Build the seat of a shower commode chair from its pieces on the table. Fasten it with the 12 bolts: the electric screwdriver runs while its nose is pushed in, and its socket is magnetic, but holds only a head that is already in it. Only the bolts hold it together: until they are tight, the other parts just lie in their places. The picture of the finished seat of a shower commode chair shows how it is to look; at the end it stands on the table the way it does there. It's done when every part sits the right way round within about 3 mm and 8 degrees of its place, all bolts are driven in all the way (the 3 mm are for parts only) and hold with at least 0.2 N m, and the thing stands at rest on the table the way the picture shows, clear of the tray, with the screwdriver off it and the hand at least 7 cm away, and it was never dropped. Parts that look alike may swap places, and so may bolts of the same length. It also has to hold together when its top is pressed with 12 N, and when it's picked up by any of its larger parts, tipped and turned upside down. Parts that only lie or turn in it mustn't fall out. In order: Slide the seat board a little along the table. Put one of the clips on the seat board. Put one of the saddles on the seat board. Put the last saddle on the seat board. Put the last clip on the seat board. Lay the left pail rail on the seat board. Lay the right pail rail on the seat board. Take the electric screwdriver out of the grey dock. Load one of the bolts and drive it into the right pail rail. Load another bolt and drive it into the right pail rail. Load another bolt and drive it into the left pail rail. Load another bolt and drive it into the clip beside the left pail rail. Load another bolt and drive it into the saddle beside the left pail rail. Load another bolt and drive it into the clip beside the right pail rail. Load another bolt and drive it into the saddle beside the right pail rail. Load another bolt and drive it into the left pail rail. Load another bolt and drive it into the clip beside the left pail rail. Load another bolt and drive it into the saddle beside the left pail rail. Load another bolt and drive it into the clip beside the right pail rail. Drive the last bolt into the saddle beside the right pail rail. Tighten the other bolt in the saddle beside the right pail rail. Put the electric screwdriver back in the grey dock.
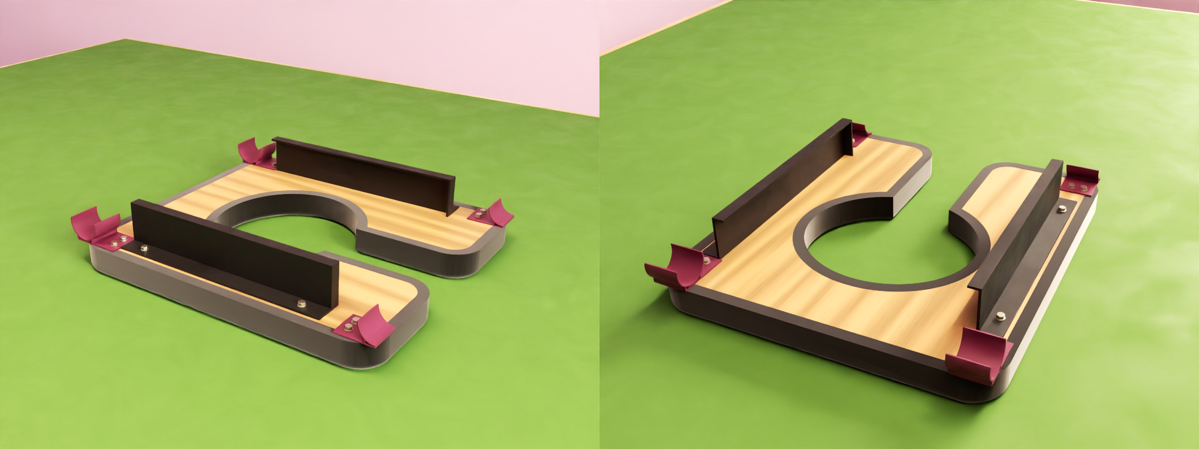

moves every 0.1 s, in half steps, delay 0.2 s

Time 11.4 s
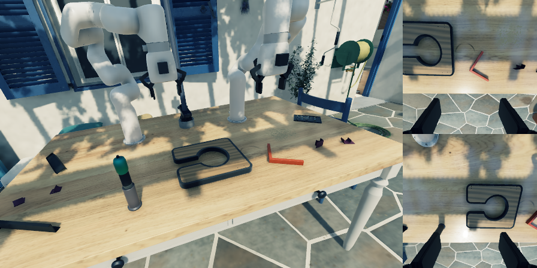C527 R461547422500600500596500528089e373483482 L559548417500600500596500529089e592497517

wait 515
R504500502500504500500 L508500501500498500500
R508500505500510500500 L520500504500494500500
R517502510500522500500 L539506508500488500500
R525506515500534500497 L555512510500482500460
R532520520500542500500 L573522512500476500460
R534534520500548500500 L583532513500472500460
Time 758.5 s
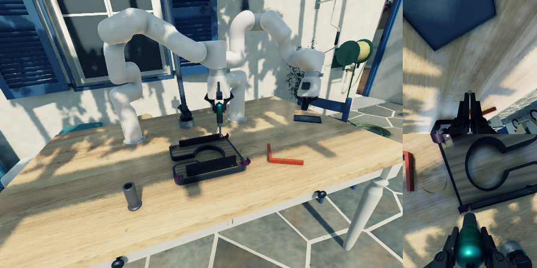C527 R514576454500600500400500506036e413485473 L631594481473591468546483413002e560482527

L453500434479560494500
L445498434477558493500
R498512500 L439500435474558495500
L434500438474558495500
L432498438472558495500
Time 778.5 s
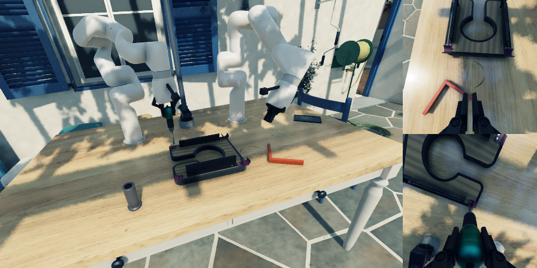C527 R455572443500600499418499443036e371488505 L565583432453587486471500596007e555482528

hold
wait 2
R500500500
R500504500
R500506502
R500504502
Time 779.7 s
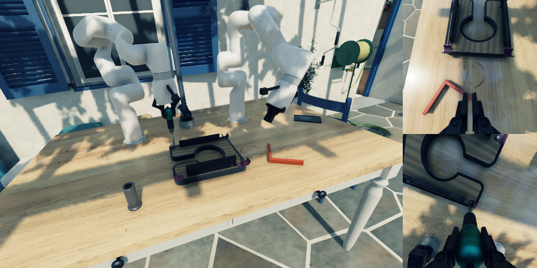C527 R455573443500600499418499443036e371488505 L565583432453587486472500596007e555482528

hold
R500502500
hold
hold
hold
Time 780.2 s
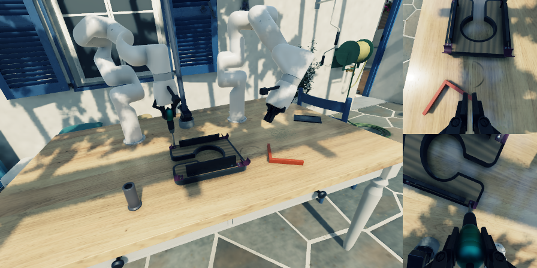C527 R456574443500600499418499443036e372488505 L565583432453587486472500596007e555482528

R500500500
hold
hold
hold
hold
hold
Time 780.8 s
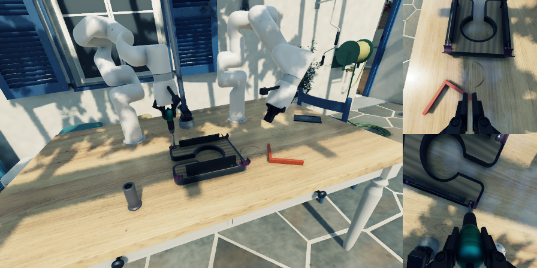C527 R456574443500600499418499443036e372488505 L565583432453587486472500596007e555482528

hold
hold
hold
hold
hold
hold
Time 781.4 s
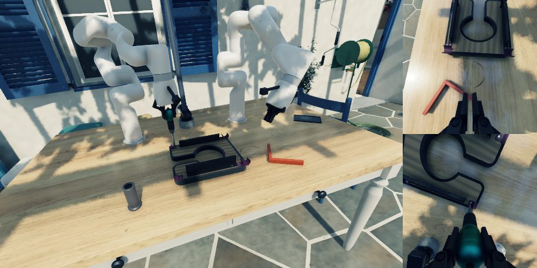C527 R456574443500600499418499443036e372488505 L565583432453587486472500596007e555482528

hold
hold
hold
hold
hold
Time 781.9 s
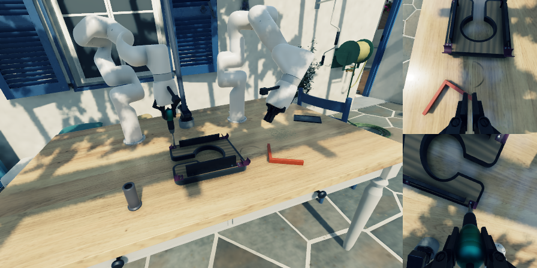C527 R456574443500600499418499443036e372488505 L565583432453587486472500596007e555482528

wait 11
L494502499500500498500
L482502500500502498500
R498502500 L462506500500508498500
R498506502 L444508500500512496500
R498508502 L421514503500516496500
R498510502 L405514504498518496500
R498512502 L399516507500518496500
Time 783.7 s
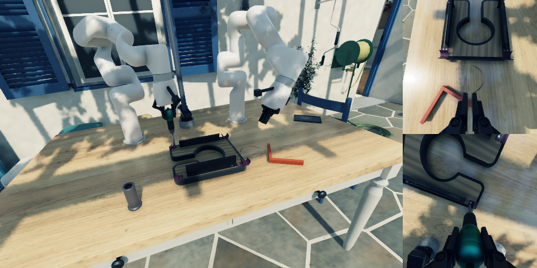C527 R455575443500600499418499443036e371488505 L553585432455589490480501598007e554482529

R498512502 L396514509500518496500
R498512502 L398518517500520496500
L399516521498520496500
L399516525498520498500
L402516529500518498500
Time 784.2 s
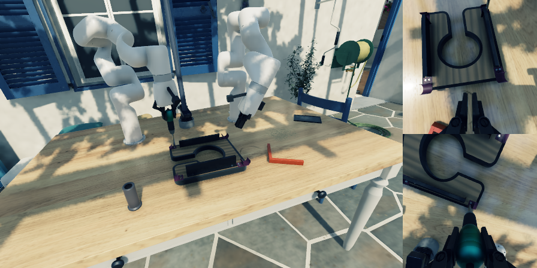C527 R455575443500600499418499443036e371488505 L528589435457590497496501600007e552481529

R498512502 L404518534500518498500
L400516535500520498500
L410518532500520498500
L419524525500518500500
R498512502 L438532519500514500500
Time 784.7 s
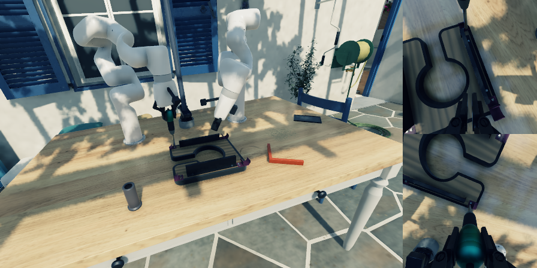C527 R455576443500600499418499443036e372488505 L502593443459591505514500599007e548481526

L456532513500508500500
L475530507500504500500
R496512502 L492526503
L498518500
L500510500
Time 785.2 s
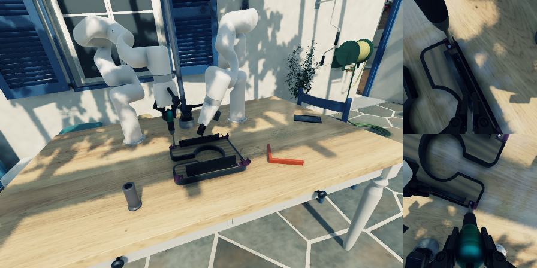C527 R455576443500600499418499443036e372488505 L489601447461591510523500597007e543482518

R498512502
hold
R498512502
hold
hold
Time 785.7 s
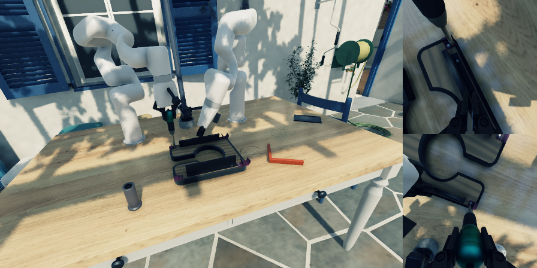C527 R455576443500600499418499443036e372487504 L489602447460591509523500597007e543482518

hold
hold
hold
hold
hold
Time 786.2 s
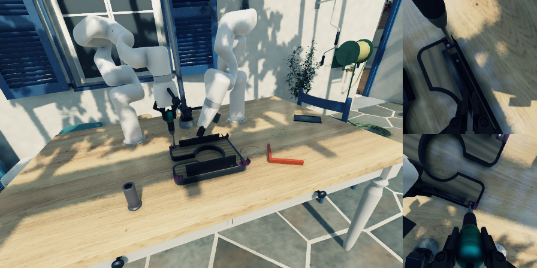C527 R455576443500600499418499443036e372487504 L489602447460591509523500597007e543482518

hold
hold
hold
hold
hold
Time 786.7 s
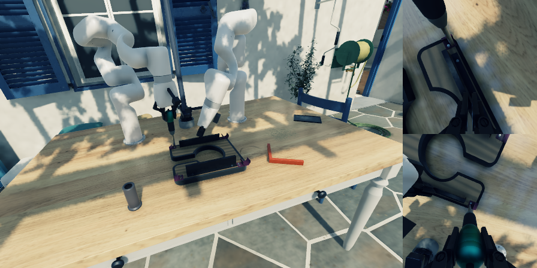C527 R455576443500600499418499442036e372487504 L489602447460591509523500597007e543482518

hold
hold
hold
hold
hold
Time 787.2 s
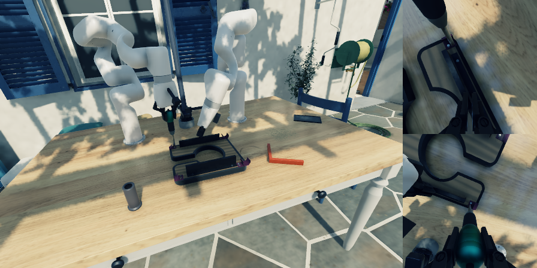C527 R455576443500600499418499443036e372487504 L489602447460591509523500597007e543482518

R498506502500498500500
R498502502500496500500
R500498500502494500500
R500494500
R500492500500496500500
R500488500
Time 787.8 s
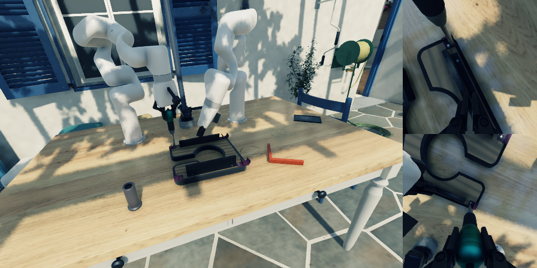C527 R455575443500600499420500440036e371488504 L489602447460591509523500597007e543482518

R502484498
hold
R500494500
hold
hold
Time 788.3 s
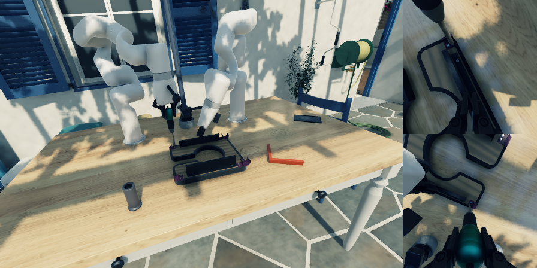C527 R455573443500600499421499439036e371488505 L489602447460591509523500597007e543482518

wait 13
R500498498
R501498494
R501498490
R501498490
R501496490500498500500
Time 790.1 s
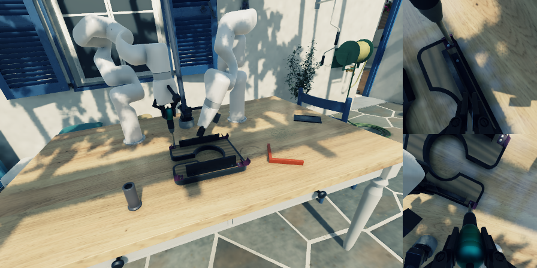C527 R456573442500600499421499439036e372487504 L489602447460591509523500597007e543482518

R503496492
hold
hold
hold
hold
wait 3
